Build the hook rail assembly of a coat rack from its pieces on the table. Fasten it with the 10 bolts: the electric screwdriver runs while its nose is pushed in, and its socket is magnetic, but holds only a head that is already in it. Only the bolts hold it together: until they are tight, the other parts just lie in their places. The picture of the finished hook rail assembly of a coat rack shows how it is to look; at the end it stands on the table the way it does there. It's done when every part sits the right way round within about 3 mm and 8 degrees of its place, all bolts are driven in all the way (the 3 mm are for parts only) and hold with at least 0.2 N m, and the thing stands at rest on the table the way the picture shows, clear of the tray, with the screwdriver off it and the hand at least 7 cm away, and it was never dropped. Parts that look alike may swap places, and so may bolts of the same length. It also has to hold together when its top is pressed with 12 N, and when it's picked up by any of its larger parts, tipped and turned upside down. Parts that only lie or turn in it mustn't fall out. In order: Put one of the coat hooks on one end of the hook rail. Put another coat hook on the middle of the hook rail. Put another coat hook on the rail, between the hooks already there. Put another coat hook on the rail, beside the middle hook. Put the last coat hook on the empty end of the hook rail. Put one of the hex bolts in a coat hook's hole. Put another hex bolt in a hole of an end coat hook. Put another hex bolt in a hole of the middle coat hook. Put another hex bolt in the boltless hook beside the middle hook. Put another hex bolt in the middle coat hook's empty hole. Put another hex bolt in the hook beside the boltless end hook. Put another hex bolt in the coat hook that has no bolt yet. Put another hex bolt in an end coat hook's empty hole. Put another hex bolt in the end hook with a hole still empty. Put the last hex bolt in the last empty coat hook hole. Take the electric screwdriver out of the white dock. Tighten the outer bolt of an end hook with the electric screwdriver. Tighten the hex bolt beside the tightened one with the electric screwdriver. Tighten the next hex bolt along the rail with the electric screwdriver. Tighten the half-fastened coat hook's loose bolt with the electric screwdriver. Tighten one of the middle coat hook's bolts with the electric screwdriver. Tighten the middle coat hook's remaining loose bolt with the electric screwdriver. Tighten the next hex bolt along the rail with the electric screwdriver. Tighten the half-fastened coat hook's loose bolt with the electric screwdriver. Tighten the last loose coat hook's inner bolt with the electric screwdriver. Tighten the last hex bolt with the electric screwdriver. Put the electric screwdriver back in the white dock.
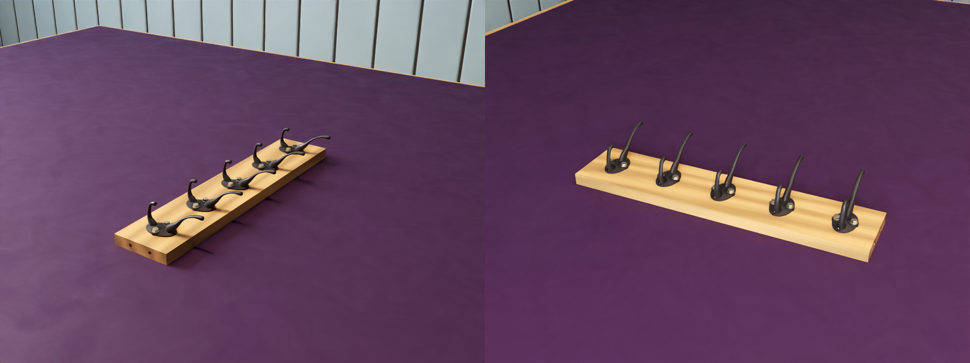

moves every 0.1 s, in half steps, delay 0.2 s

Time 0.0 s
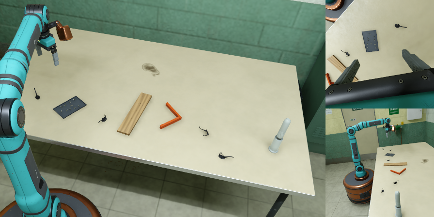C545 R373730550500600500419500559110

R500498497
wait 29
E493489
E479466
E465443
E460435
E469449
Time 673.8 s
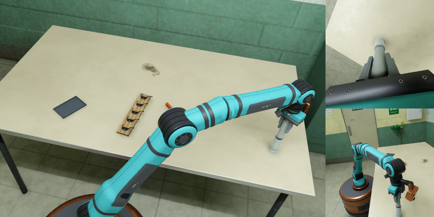C545 R650765485502600500435502576030

hold
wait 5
R497500500502500501518
hold
hold
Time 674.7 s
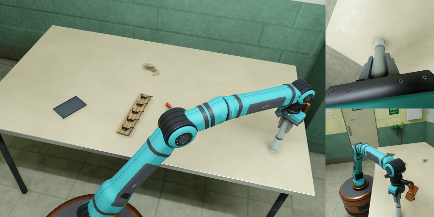C545 R650765485502600499435502576034

hold
R498492499
R498484499
R498474499
R497458500
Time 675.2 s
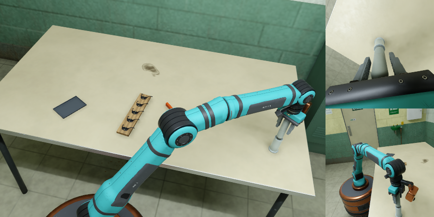C545 R650765485501600500435501576048

R497444500
R497428500
R497418500
R497416500
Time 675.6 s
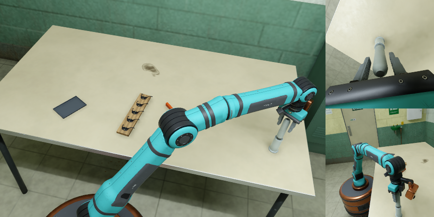C545 R650760485501600500435501576048

R496420502
R496432502
R496444499
R496460499
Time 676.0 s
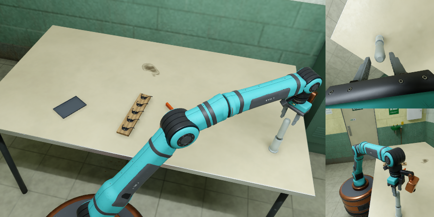C545 R650748485501600500435501576048

R496474499
hold
R497492500
hold
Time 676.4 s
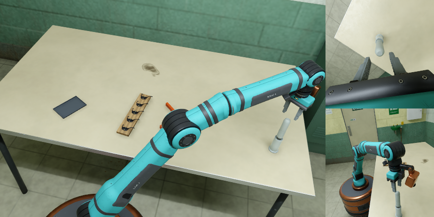C545 R650741485501600500435501576048

hold
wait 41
E510500
E533503
E567506
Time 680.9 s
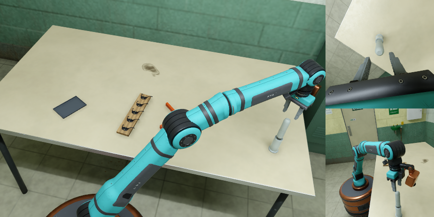C545 R650740485501600500435501576048

E601509
E629511
E647513
E653513
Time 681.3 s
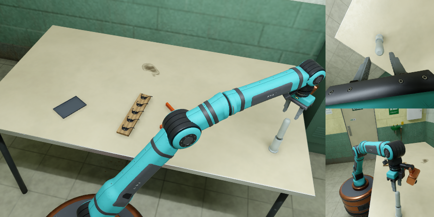C545 R650740485501600500435501576048

E646513
E626511
E595509
E558505
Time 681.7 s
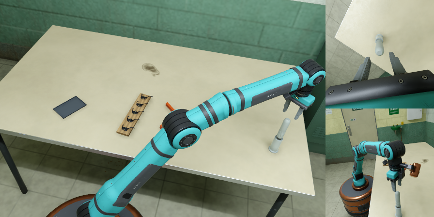C545 R650740485501600500435501576048

hold
hold
hold
hold
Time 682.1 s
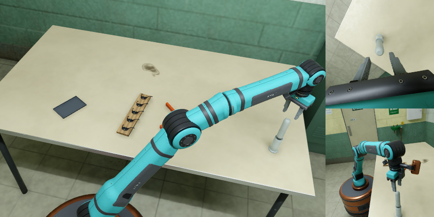C545 R650740485501600500435501576048

hold
hold
hold
hold
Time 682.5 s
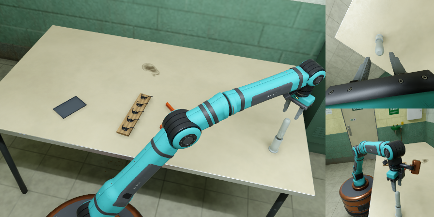C545 R650740485501600500435501576048

hold
hold
hold
hold
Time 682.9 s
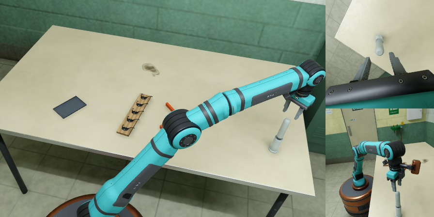C545 R650740485501600500435501576048

done
